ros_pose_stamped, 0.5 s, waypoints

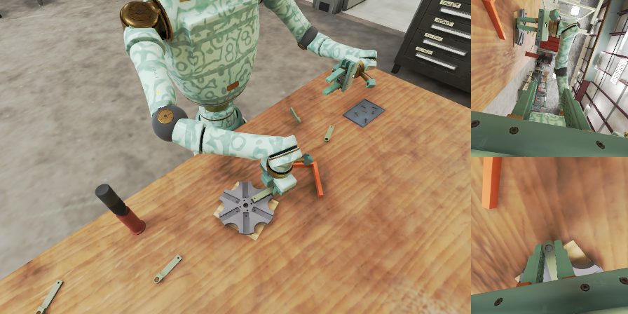R 556 -168 40, -11 2 -99, 98 -17 -11, 17. L 453 181 190, 0 -100 0, 0 0 100, 40. Base. Camera 817 -473 712, -51 34 -79, 63 77 -7
right_pose: {position: {x: 0.5564, y: -0.1678, z: 0.0400}, orientation: {x: -0.763, y: -0.644, z: 0.033, w: 0.044}}
right_gripper: {position: 0.0173}
left_pose: {position: {x: 0.4527, y: 0.1814, z: 0.1899}, orientation: {x: 0.708, y: 0.002, z: -0.001, w: 0.706}}
left_gripper: {position: 0.0399}
base: {forward: 0.0000, left: 0.0000, turn_left: 0.000}

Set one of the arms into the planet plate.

right_pose: {position: {x: 0.5564, y: -0.1678, z: 0.0360}, orientation: {x: -0.763, y: -0.644, z: 0.029, w: 0.042}}
right_gripper: {position: 0.0000}
left_pose: {position: {x: 0.4522, y: 0.1812, z: 0.1902}, orientation: {x: 0.707, y: 0.001, z: 0.000, w: 0.707}}
